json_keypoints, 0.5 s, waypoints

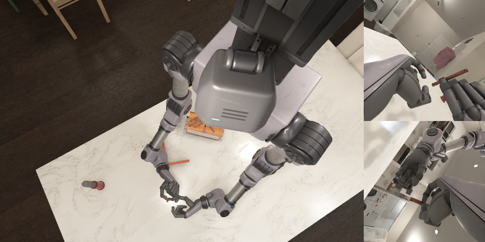R 429 9 164, 91 39 17, -42 87 25, 0, tips 16 38 108, 21 53 108, 5 45 63, -12 43 56, -28 40 51. L 424 39 118, 31 -95 -9, -95 -31 -6, 8, tips 16 -30 108, 22 -63 110, 5 -43 74, -11 -40 66, -27 -38 59. Base. Camera 362 50 1358, -22 -19 -96, -64 77 0
{"right": {"points": [320.6, -38.0, 143.8, 433.5, 0.2, 161.4, 425.0, 17.6, 166.4], "thumb": [16.1, 38.4, 107.6], "index": [21.5, 53.3, 108.3], "middle": [5.0, 44.7, 62.9], "ring": [-11.8, 42.7, 55.6], "little": [-27.8, 40.2, 50.5]}, "left": {"points": [386.1, 152.2, 129.3, 410.2, 34.4, 117.6, 437.2, 43.1, 119.4], "thumb": [15.8, -29.9, 108.2], "index": [22.4, -63.3, 110.0], "middle": [5.0, -43.3, 73.7], "ring": [-11.3, -40.2, 65.6], "little": [-27.0, -37.6, 59.3]}, "base": [0.0, 0.0, 0.000]}

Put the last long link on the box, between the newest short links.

{"right": {"points": [320.5, -38.2, 143.9, 433.4, 0.0, 161.4, 424.9, 17.5, 166.4], "thumb": [17.9, 44.9, 104.5], "index": [21.5, 46.1, 103.6], "middle": [5.0, 44.5, 63.6], "ring": [-11.7, 42.7, 55.5], "little": [-27.5, 40.2, 50.5]}, "left": {"points": [398.4, 128.5, 146.0, 416.6, 10.2, 131.9, 438.1, 15.5, 132.6], "thumb": [15.8, -31.6, 108.4], "index": [22.1, -61.7, 110.0], "middle": [5.0, -43.3, 74.1], "ring": [-11.3, -40.2, 66.0], "little": [-27.1, -37.6, 59.9]}, "base": [-0.3, -0.1, 0.000]}
